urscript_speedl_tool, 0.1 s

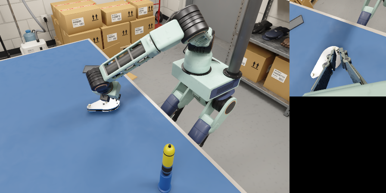R -133 669 798, 10 79 61, 97 5 -22, 14. Camera 752, 1 64 77, 100 -1 0

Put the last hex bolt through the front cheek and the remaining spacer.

speedl(in_tool([-0.016, 0.001, 0.014, 0.00, 0.00, 0.00]), a=5)
rq_move(240)
